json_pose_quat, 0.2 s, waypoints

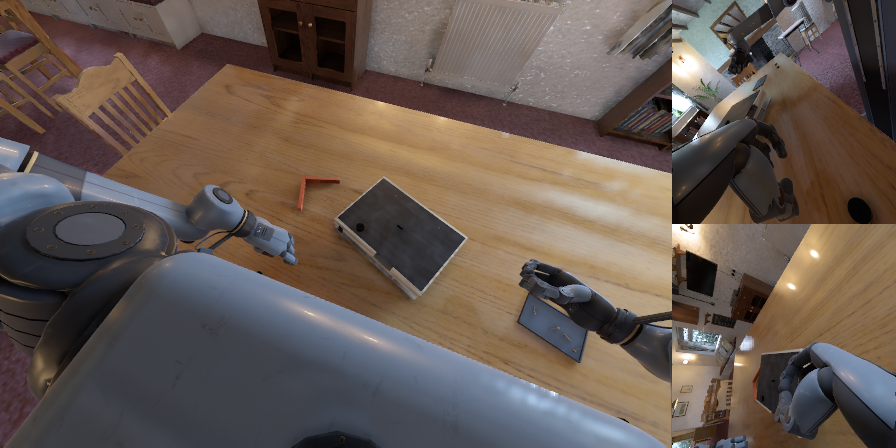R 363 -289 193, -8 100 5, 81 9 -58, 0, tips 17 39 108, 24 50 109, 6 44 72, -13 41 64. L 252 237 61, 1 -4 -100, -13 99 -4, 16, tips 17 -24 108, 26 -68 109, 6 -44 75, -13 -41 67. Base. Head 21 62. Camera 110 23 650, 44 17 -88, 36 -93 0
{"right": {"position": [0.363, -0.289, 0.193], "rotation": [0.657, -0.601, -0.340, -0.303], "gripper": 0.000, "thumb": [0.017, 0.039, 0.108], "index": [0.024, 0.050, 0.109], "middle": [0.006, 0.044, 0.072], "ring": [-0.013, 0.041, 0.064]}, "left": {"position": [0.252, 0.237, 0.061], "rotation": [0.002, -0.065, 0.998, -0.019], "gripper": 0.016, "thumb": [0.017, -0.024, 0.108], "index": [0.026, -0.068, 0.109], "middle": [0.006, -0.044, 0.075], "ring": [-0.013, -0.041, 0.067]}, "base": [0.000, 0.000, 0.000], "head": [0.366, 1.086]}

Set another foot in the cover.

{"right": {"thumb": [0.018, 0.041, 0.107], "index": [0.024, 0.049, 0.108]}, "left": {"position": [0.220, 0.268, 0.049], "rotation": [0.001, -0.038, 0.999, -0.017]}}
